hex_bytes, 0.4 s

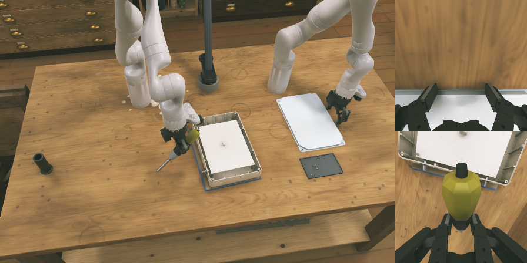R -64 972 690, 8 100 5, 47 0 -88, 32. L 605 1113 958, 0 100 -1, 19 -1 -98, 85. Camera 1131, 0 79 61, 100 0 0

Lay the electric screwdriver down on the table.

5EE9EA99780B44A7F5FF87FF800800800800800000
